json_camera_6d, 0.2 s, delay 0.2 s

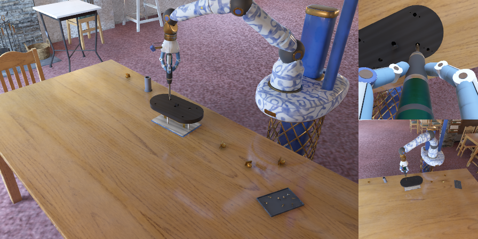R -47 -248 1610, -4 85 52, 7 -52 85, 22, tips 0 -23 146, 16 9 146, -14 8 146. Base. Camera 933, 0 -84 -54
{"arm": {"position": [-0.047, -0.248, 1.610], "rotation": [-0.997, -0.070, 0.038, 0.069, -0.519, 0.852], "gripper": 0.022, "thumb": [0.000, -0.023, 0.146], "index": [0.016, 0.009, 0.146], "middle": [-0.014, 0.008, 0.146]}, "base": [0.000, 0.000, 0.000]}

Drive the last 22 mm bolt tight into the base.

{"arm": {"position": [-0.047, -0.243, 1.614], "rotation": [-0.997, -0.070, 0.038, 0.069, -0.519, 0.852], "gripper": 0.018, "thumb": [0.002, 0.007, 0.128], "index": [-0.019, -0.014, 0.113], "middle": [0.017, -0.011, 0.122]}, "base": [0.000, 0.000, 0.000]}
